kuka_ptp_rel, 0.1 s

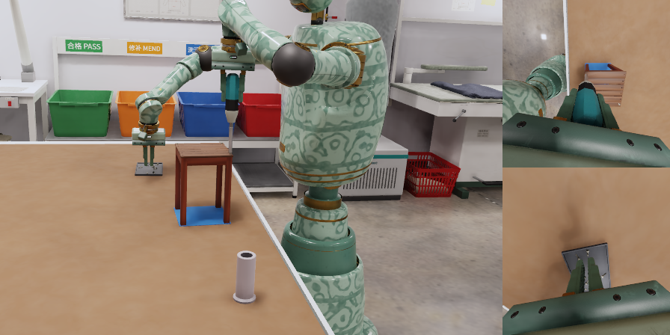R joints 92 25 -121 66 -110 76 -65, 563 -248 48, 0 -17 -99, 100 -4 1, 8. L joints 102 53 -70 128 -124 136 106, 360 211 356, -1 -1 -100, 98 -19 0, 34. Torso joints 327. Base. Camera 620 1620 588, -21 -94 -28, -98 21 5

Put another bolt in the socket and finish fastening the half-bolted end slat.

R: PTP_REL {A1 -0.12, A2 -0.13, A3 0.03, A4 -0.29, A5 0.06, A6 -0.03, A7 -0.13}
R: GRIP(9.1)
L: PTP_REL {A1 -0.35, A2 0.10, A3 0.02, A4 0.26, A5 -0.11, A6 -0.23, A7 0.22}
L: GRIP(0.0)
